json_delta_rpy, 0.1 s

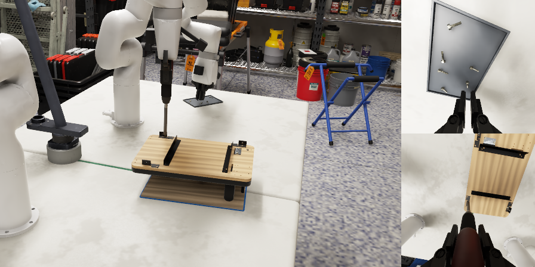R 307 52 291, 1 1 -100, 26 -97 -1, 34. L 265 619 50, -8 -20 -98, 92 -38 0, 8. Camera 670 -1010 610, -22 89 -40, 96 26 5

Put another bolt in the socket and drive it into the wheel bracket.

{"right": {"position": {"x": 0.0, "y": -0.2, "z": -2.3}, "grip": 0.00}, "left": {"grip": 0.10}}
